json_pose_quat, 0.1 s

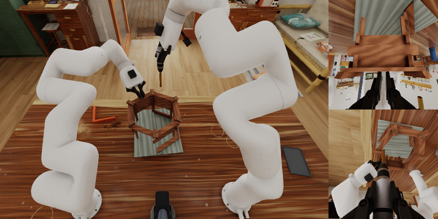R 538 -11 424, -6 35 -93, -98 -22 -1, 29. L 533 102 200, -69 -47 -54, 56 -83 1, 10. Camera -83 -3 804, 64 -2 -77, -4 -100 0
{"right": {"position": [0.538, -0.011, 0.424], "rotation": [0.119, -0.768, 0.614, 0.137], "gripper": 0.029}, "left": {"position": [0.533, 0.102, 0.200], "rotation": [0.143, 0.842, 0.253, -0.455], "gripper": 0.010}}

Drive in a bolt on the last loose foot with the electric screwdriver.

{"right": {"position": [0.517, -0.056, 0.425], "rotation": [0.118, -0.759, 0.627, 0.132], "gripper": 0.000}, "left": {"position": [0.532, 0.104, 0.194], "rotation": [0.139, 0.841, 0.256, -0.455]}}
